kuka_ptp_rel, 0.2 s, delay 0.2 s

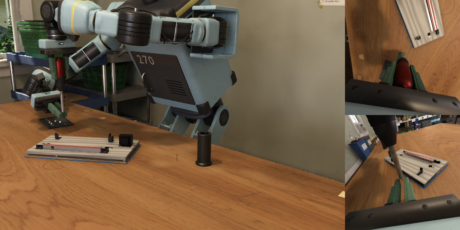R joints 67 44 -53 99 -63 51 -71, 486 -84 76, 1 94 -35, 100 -1 1, 10. L joints 122 0 -82 79 -88 98 -14, 486 -71 214, 0 -1 -100, 100 -6 0, 33. Torso joints 380. Base. Camera 1118 1070 409, -69 -67 -26, -69 72 0

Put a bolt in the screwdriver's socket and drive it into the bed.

R: PTP_REL {A1 1.28, A2 3.28, A3 -0.94, A4 1.89, A5 -1.31, A6 0.80, A7 4.52}
R: GRIP(9.8)
L: PTP_REL {A1 -0.01, A2 0.07, A3 0.01, A4 0.08, A5 0.00, A6 -0.01, A7 0.01}
L: GRIP(22.6)
